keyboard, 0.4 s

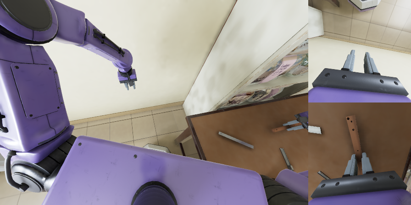R 779 596 166, 0 100 0, -22 0 97, 18. L -147 530 400, -1 100 0, -98 -1 -21, 30. Base. Camera 639, 0 88 48, 100 0 0

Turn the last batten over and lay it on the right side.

R> a81 r12 w17 q1 x17
